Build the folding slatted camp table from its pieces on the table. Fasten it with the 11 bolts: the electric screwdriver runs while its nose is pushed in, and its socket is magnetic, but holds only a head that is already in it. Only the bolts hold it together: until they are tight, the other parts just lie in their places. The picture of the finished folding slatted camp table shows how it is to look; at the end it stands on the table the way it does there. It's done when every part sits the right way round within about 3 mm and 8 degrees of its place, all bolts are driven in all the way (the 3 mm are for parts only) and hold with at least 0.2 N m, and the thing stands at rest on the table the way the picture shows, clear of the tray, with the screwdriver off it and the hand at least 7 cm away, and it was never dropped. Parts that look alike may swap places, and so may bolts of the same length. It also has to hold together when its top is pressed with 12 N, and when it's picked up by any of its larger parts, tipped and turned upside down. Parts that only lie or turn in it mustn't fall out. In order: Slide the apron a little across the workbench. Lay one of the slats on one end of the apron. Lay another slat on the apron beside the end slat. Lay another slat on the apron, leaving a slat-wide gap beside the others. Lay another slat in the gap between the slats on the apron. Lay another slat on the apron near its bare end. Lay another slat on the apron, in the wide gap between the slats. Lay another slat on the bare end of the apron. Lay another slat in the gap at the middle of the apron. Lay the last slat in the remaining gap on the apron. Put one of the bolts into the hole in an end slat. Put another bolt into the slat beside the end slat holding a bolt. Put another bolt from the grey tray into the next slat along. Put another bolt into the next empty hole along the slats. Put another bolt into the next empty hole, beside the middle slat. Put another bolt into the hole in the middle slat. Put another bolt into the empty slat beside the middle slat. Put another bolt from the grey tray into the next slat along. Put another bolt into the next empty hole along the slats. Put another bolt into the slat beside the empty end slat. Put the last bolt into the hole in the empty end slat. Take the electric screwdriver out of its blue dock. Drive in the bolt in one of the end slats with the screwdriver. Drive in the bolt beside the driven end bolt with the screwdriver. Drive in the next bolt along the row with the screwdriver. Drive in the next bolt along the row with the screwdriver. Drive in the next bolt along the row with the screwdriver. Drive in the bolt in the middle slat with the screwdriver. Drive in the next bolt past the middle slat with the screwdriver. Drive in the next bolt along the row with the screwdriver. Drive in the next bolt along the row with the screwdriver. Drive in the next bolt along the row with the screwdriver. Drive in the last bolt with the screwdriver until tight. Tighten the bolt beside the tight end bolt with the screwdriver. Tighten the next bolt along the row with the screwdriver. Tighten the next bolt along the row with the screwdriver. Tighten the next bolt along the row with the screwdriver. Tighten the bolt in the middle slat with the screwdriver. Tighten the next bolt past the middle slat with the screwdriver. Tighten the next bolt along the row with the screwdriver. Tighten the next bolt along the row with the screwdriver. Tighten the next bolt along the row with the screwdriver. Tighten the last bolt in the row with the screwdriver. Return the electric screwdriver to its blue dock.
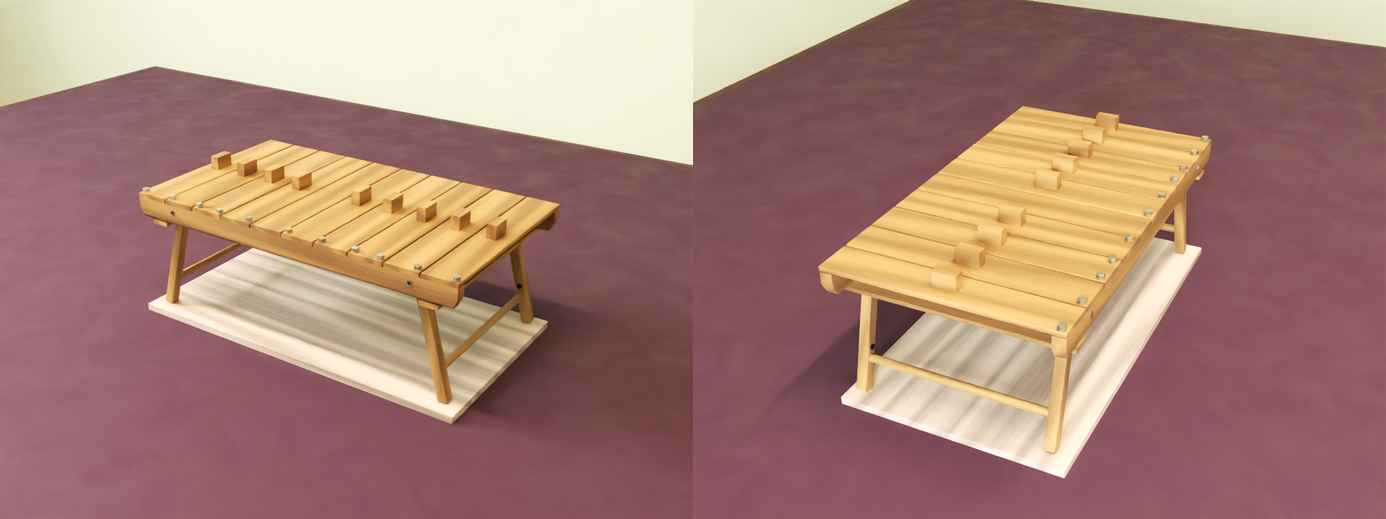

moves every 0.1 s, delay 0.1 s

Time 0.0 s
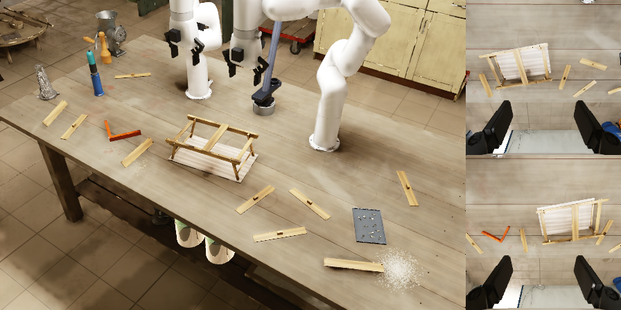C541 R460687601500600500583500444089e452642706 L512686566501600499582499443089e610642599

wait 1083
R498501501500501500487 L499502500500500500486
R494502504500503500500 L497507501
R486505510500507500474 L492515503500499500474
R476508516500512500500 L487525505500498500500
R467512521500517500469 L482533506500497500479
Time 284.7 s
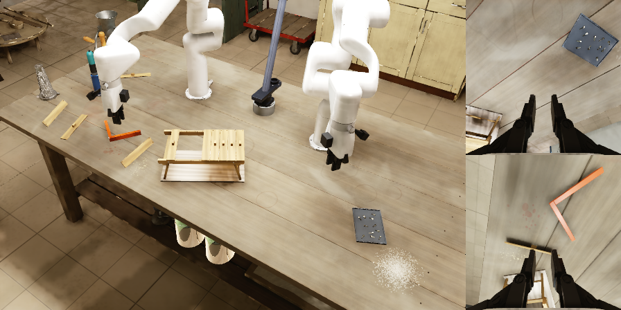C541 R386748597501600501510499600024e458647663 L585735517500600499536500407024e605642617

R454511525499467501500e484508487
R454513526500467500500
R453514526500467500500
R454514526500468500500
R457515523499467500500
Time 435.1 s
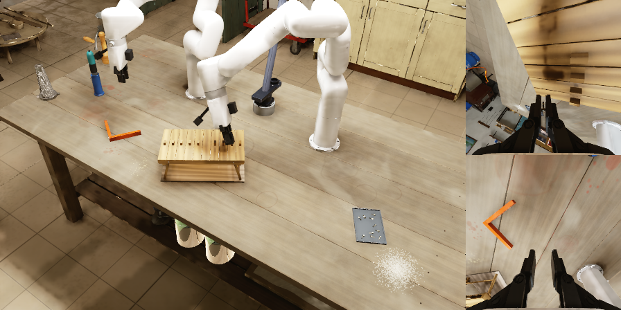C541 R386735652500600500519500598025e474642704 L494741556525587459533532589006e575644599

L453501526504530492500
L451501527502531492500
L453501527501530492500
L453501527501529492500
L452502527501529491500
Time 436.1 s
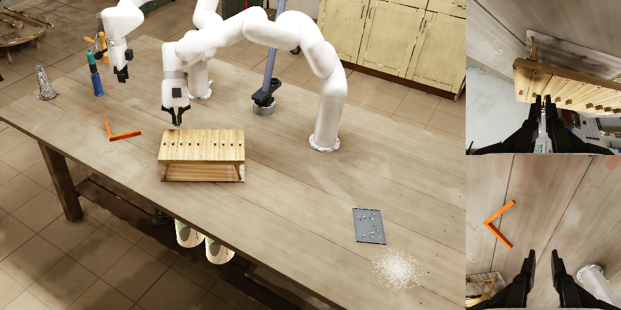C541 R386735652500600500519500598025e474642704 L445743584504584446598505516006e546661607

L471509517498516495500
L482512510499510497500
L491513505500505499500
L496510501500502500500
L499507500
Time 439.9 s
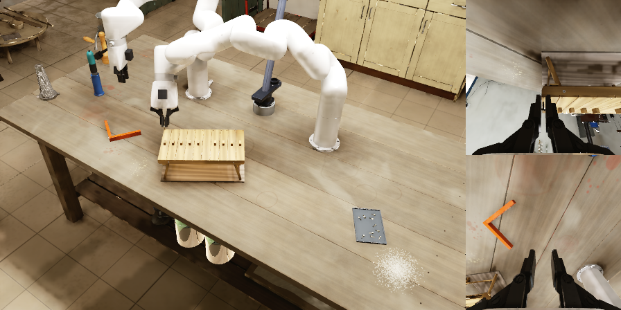C541 R386735652500600500519500598025e474642704 L436749589500583445600500500006e539669609

L501503501
L501503501
hold
L500502500
L499501499
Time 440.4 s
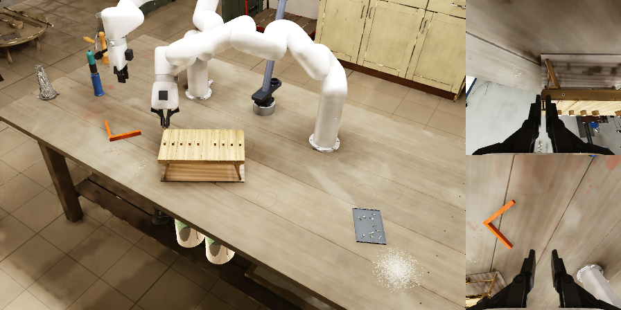C541 R386735652500600500519500598025e474642704 L437750589500583445600500500006e539669609

hold
L500501499
L501500500
hold
L500500501
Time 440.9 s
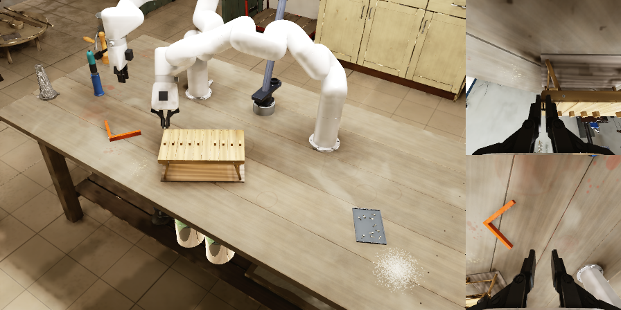C541 R386735652500600500519500598025e474642704 L437751589500583445600500500006e539669609

hold
hold
L499500501
L499500500
hold
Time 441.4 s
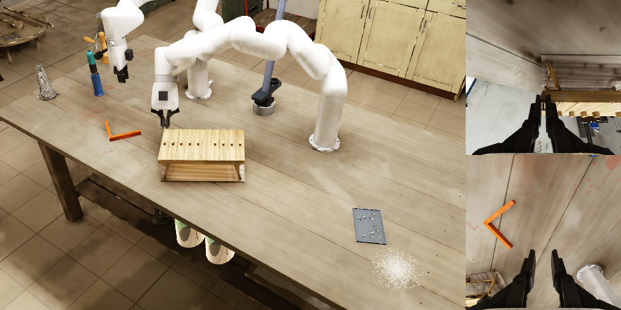C541 R386735652500600500519500598025e474642704 L436751589500583445600500500006e539669609

L500500499
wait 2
L501501500
L501502500
hold
L500501500
hold
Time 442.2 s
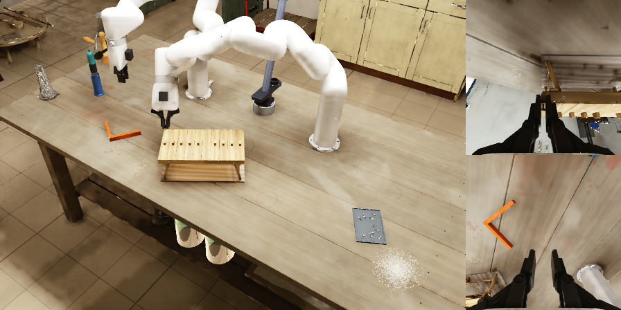C541 R386735652500600500519500598025e474642704 L437752589500583445600500500006e539669609

hold
hold
hold
L500500500500500500514
L500500500500500500504
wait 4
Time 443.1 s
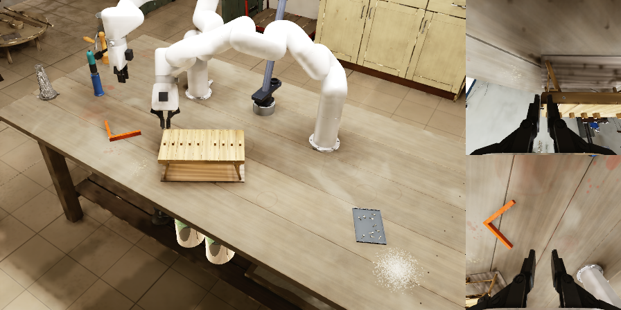C541 R386735652500600500519500598025e474642704 L437752589500583445600500500010e539669609

hold
hold
hold
hold
hold
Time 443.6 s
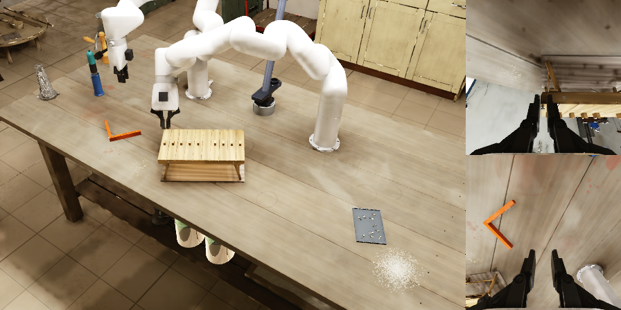C541 R386735652500600500519500598025e474642704 L437752589500583445600500500010e539669609

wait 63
L500498500
L500494500
L500488499
L501483497501499501500
L505482489503496502500
L509483480506494503500
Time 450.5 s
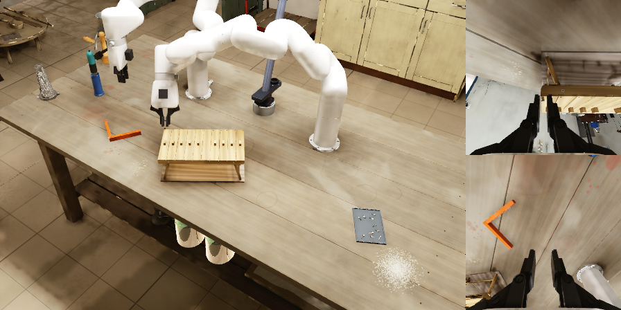C541 R386735652500600500519500598025e474642704 L437746588499584446600501501010e541666608

L515488469509490504500
L519492461511487506500
L523497454512485507500
L525499452512485507500
L525498452512485506500
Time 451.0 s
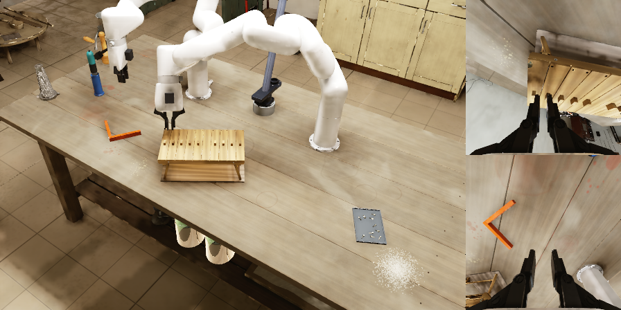C541 R386735652500600500519500598025e474642704 L446742570501592460597509522010e551657598

L527498452512484505500
L529498451512483504500
L529499456511484504500e515492488
L532500456510484503500
L533500457509485503500
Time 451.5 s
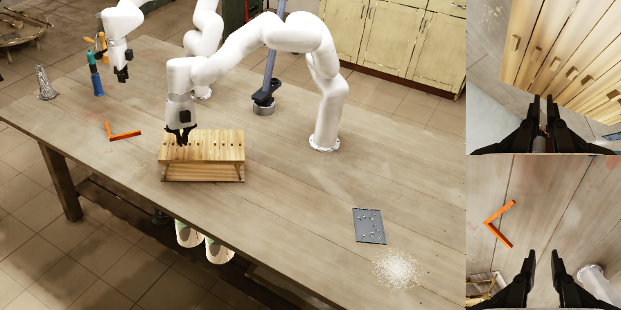C541 R386735652500600500519500598024e474642704 L460741547501598479586510550010e559652590

L535501457508485502500
L534500459508484502500
L536500462508484501500
L538499461506485501500
L540500463505485501500
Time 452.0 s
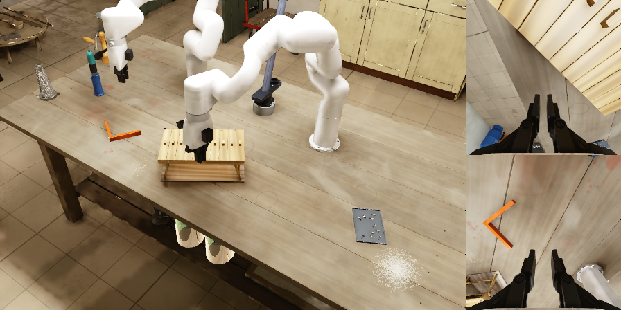C541 R386735652500600500519500598024e474642704 L478741526501600493569504572010e566650584

L540501466505485500500
L543500464503484501500
L542500465502484501500
L544502467501484501500
L545502468499484502500
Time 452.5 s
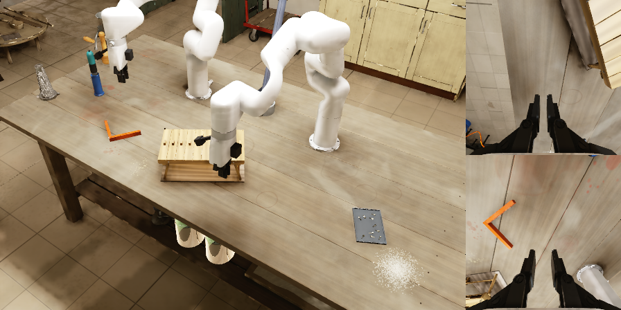C541 R386735652500600500519500598024e474642704 L499742509501600499546500589010e572648581

L544505472497485504500
L545508474496485505500
L547510475495484507500
L547511477495484508500
L549513479495485508500
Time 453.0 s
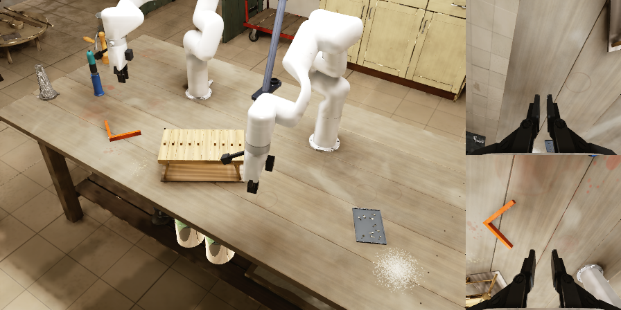C541 R386735652500600500519500598024e474642704 L522745495493599493520508598010e581645583

L549512480495485509500
L551512480495484509500
L551512482495484510500
L550512485495484510500
L552512486495484511500
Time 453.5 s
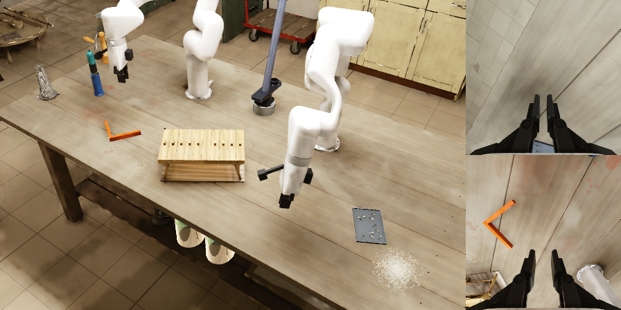C541 R386735652500600500519500598024e474642704 L547751485481596481491517598010e588643584

L552513489496484512500
L550513491496485512500
L552514493497485512500
L551513493497485513500
L552514494497484514500
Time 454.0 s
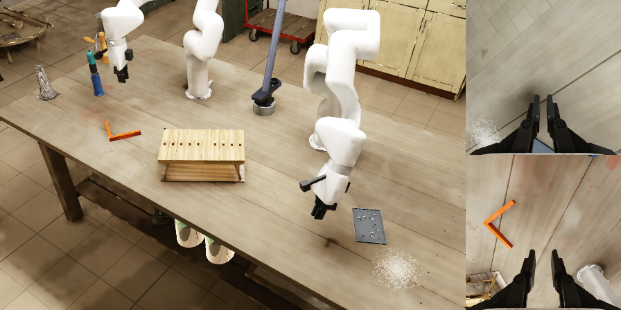C541 R386735652500600500519500598024e474642704 L574757480467589468461518590010e592644581

L551516496497484515500
L548515497498486516500
L551515498498486517500e506508478
L545515498498488516500
L538517499498490514500
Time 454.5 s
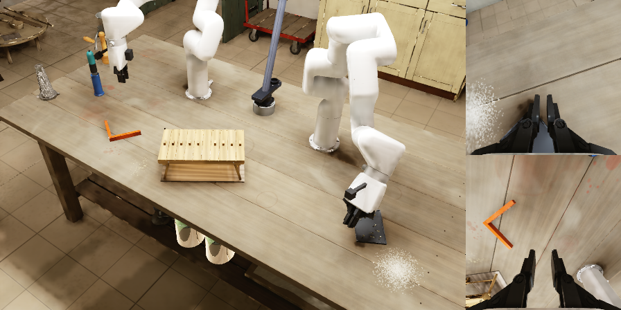C541 R386735652500600500519500598024e474642704 L599765478454576454435507576010e595647571

L525516500498493509500
L515513500499495505500
L505510500500498503500
L503508500
L500505500
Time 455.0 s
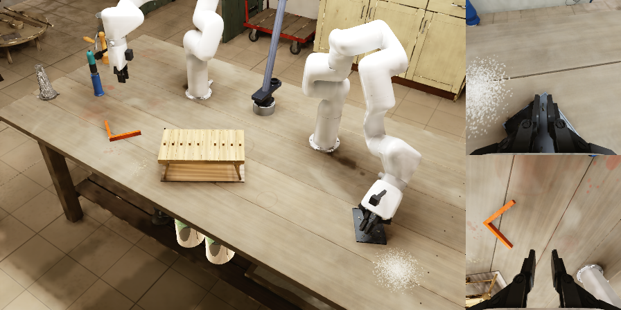C541 R386735652500600500519500598024e474642704 L609772478450570449428499569010e597651563

hold
hold
hold
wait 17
L500503500500499500500
L500506500500498500500
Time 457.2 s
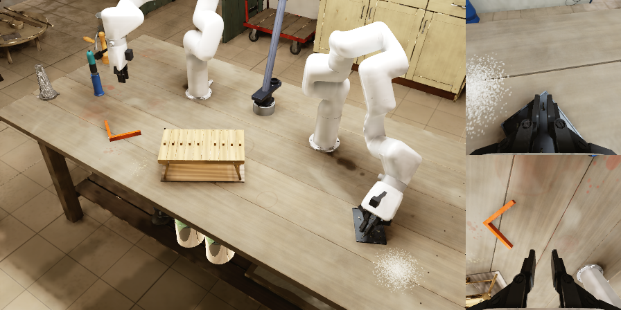C541 R386735652500600500519500598024e474642704 L609773478450570449428499569010e597651563

L499508500500498500500
L500506500500498500500
L500505500500498500500
L500503500500498500500
L500503500
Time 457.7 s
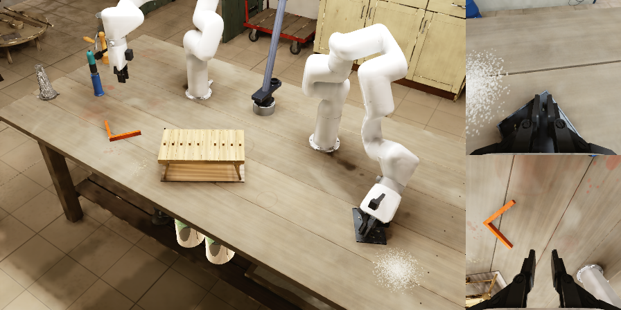C541 R386735652500600500519500598024e474642704 L609776478452570447426499567010e596653561

L500502500
L500502500
hold
L500501500500500500490
hold
hold
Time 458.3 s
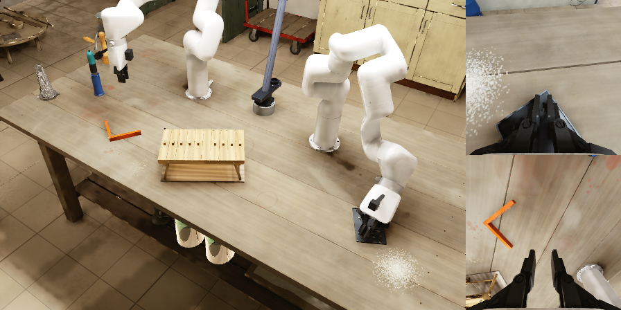C541 R386735652500600500519500598024e474642704 L609776478452570447425499566008e596653561

hold
hold
hold
hold
hold
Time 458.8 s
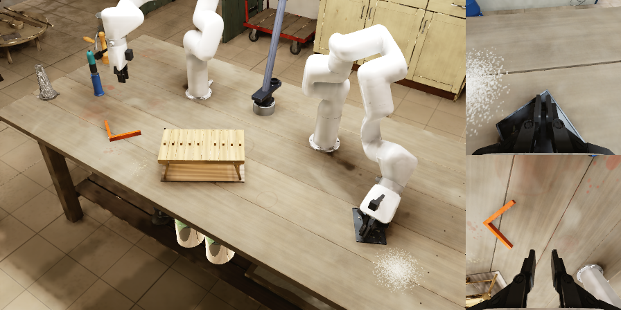C541 R386735652500600500519500598024e474642704 L609776477452570446425499566006e596653561

hold
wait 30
L500500501
L500497501
L498492500500500499500
L496486499500501498500
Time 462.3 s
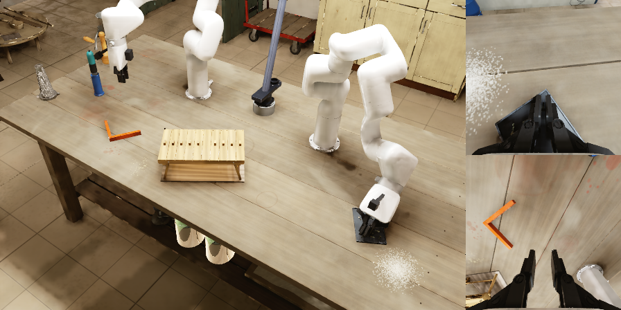C541 R386735652500600500519500598024e474642704 L609775478452570447425500566006e596652562

L488483499501503495500
L479481500501506492500
L465480500502510488500
L456481501503512484500
L448481501503515482500
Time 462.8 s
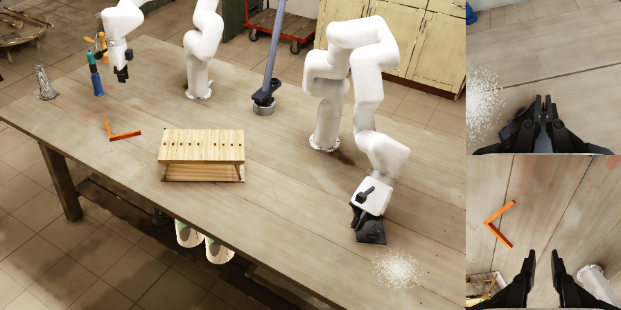C541 R386735652500600500519500598024e474642704 L596766478458578454435509576006e593646573

L448482502504515482500
L448482504504516483500
L447483506503516485500
L447484508503516486500
L448485510504516487500
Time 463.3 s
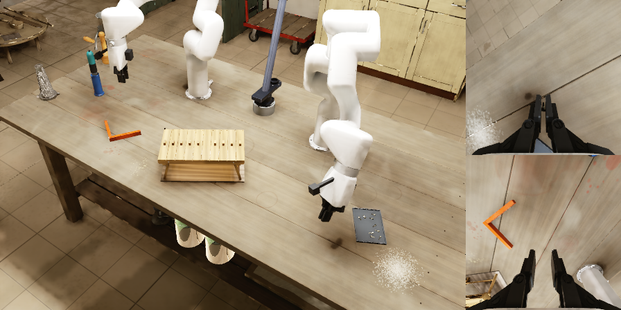C541 R386735652500600500519500598024e474642704 L570758481472591470462519591006e590643582

L447484511504517488500
L450485513505517488500
L450486515505517489500
L450486516505517490500
L451488519506517490500
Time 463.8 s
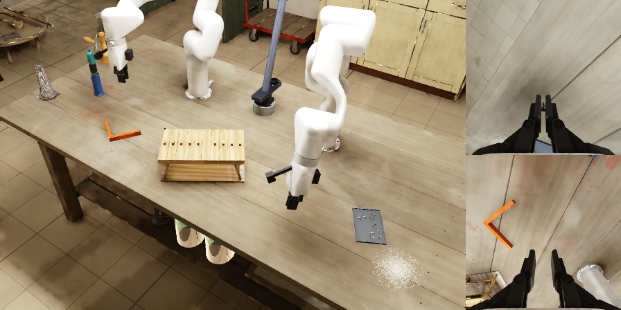C541 R386735652500600500519500598024e474642704 L543750488485597483495516599006e587643585

L451486520506517491500
L450486523506517491500
L452487524506516492500
L451488527506517493500
L454490526505516494500
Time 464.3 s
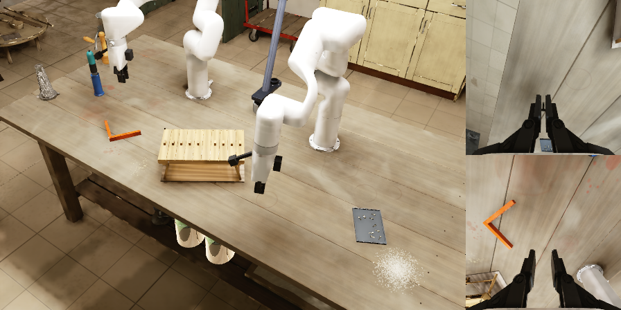C541 R386735652500600500519500598024e474642704 L518743500497600496526505596006e579645583

L455494528504516496500
L454496531503517497500
L455499534501517498500
L455499535499517500500
L458501536497516500500
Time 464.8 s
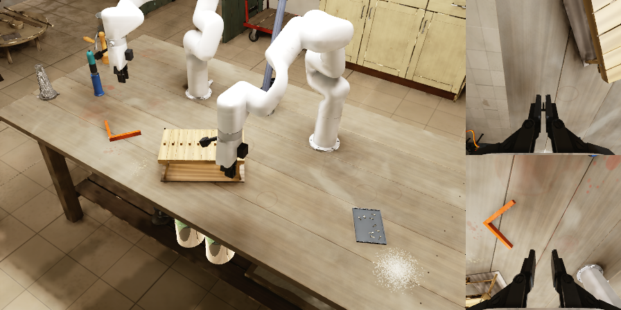C541 R386735652500600500519500598024e474642704 L495742516501600499553500585006e572647583

L459500536495516500500
L461501539494517499500e488502511
L462501541493517498500
L464500541492517498500
L466499541491516498500
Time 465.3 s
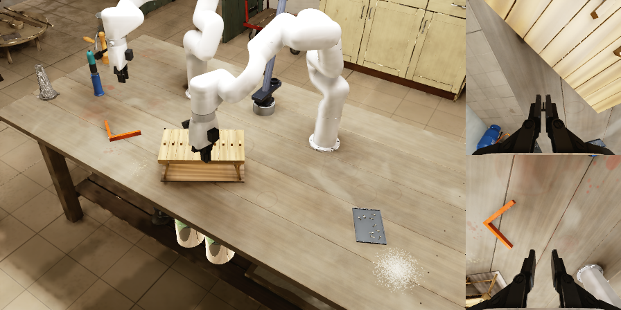C541 R386735652500600500519500598024e474642704 L475742535502599488576506565006e566649588

L467502545491517498500
L468503547490517497500
L471501545490517497500
L472500547490517496500
L473501549489517494500
